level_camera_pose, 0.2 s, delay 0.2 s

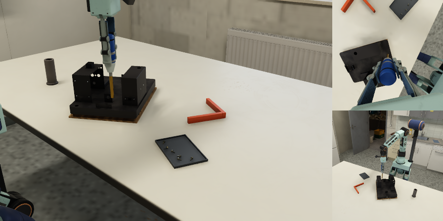R -172 297 1045, 1 100 0, -18 0 -98, 36. Base. Camera 514, 0 42 91, 100 0 0
R457574511501600500482500402036 B500500500

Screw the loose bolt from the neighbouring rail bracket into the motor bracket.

R455579511500600500482500402000
